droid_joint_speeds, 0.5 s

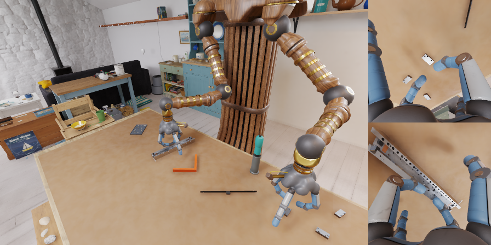R joints -75 36 90 99 -36 -97 -8, 588 -114 50, 0 0 -100, 98 -20 0, 33, tips 0 -27 163, 115 0 177, 0 25 163, -115 0 177. L joints 89 50 -93 91 50 -89 91, 544 589 65, 0 0 -100, -5 -100 0, 33, tips 0 26 163, 146 0 157, 0 -26 163, -146 0 158. Torso joints 457. Base. Camera 1161 658 737, -59 -65 -49, -71 70 -7

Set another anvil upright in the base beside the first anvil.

[0.00, -0.02, 0.02, -0.05, 0.04, 0.03, 0.00, 0.91, 0.000, 0.000, 0.000, 0.000, 0.000, 0.000, 0.000, 0.000, 0.000, 0.000, 0.000, 0.000, 0.00, 0.00, 0.00, 0.00, 0.00, 0.00, 0.00, 0.83, 0.000, 0.000, 0.000, 0.000, 0.000, 0.000, 0.000, 0.000, 0.000, 0.000, 0.000, 0.000, 0.000, 0.000, 0.000, 0.000]
